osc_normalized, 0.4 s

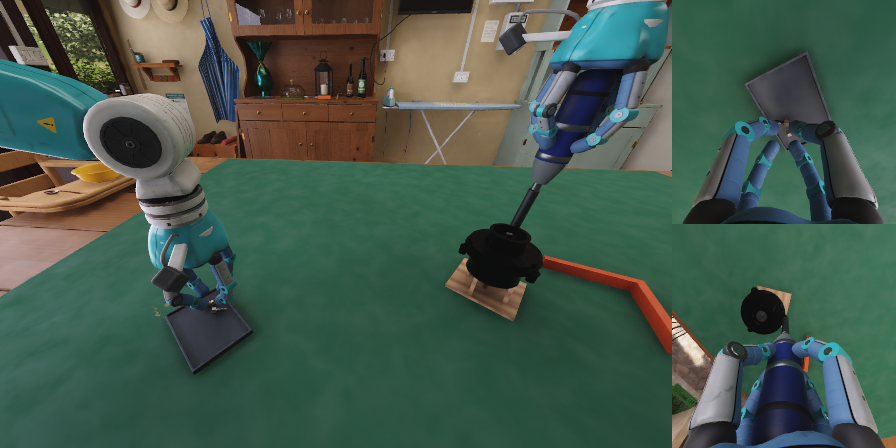R 481 -285 236, 0 0 -100, 26 -97 0, 28, tips 0 -20 122, 21 0 122, 0 21 123, -21 0 122. L 403 178 43, 0 0 -100, -91 42 0, 20, tips 0 17 123, 16 0 123, 0 -17 123, -17 0 123. Base. Head 0 32. Camera 166 0 304, 85 0 -52, 0 -100 0

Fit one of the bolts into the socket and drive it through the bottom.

[0.000, 0.000, 0.000, 0.000, 0.000, 0.000, 0.80, 0.000, 0.000, 0.000, 0.000, 0.000, 0.000, 0.000, 0.000, 0.000, 0.000, 0.000, 0.000, 0.000, 0.000, 0.000, 0.000, 0.000, 0.000, 0.69, 0.000, 0.000, 0.000, 0.000, 0.000, 0.000, 0.000, 0.000, 0.000, 0.000, 0.000, 0.000, 0.000, 0.000, 0.000, 0.000, 0.000]
